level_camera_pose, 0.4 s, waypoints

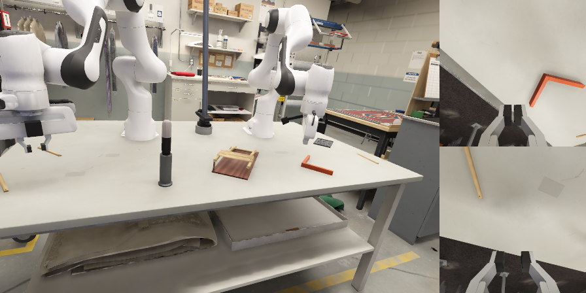R -473 266 606, 1 100 1, 75 -1 66, 22. L 364 257 887, 0 100 0, 29 0 96, 3. Camera 406, 3 33 94, 100 -10 0
R382566402501600501575499566022 L591564472500600500529500596003

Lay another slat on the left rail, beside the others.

R360586397500600500567500574022 L614558478500600500529500596006
